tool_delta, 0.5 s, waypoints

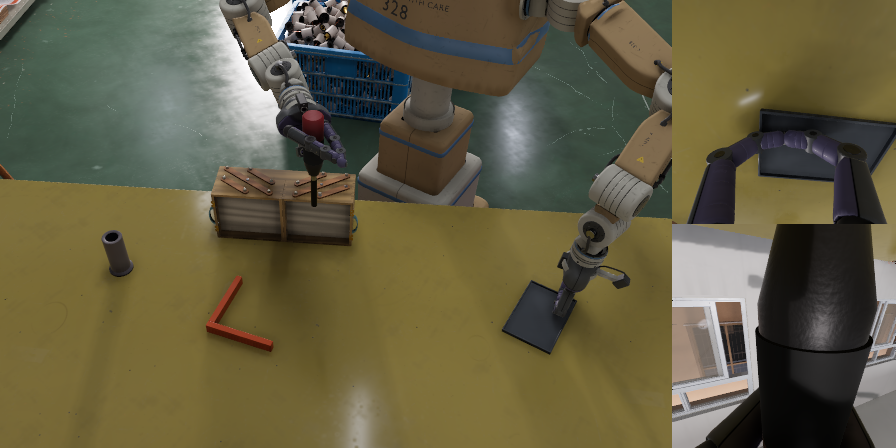R -16 662 821, 27 -1 -96, 96 -2 27, 0, tips 0 24 142, 0 30 157. L 449 1019 820, -8 100 4, -41 1 -91, 0, tips 0 8 130, 0 -6 130. Base. Camera 1781, 1 70 71, 100 -1 0

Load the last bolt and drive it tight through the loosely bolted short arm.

R500500499500501500500t514533466i486438476 L498500486500500500500t500499499i500503499 B500500500
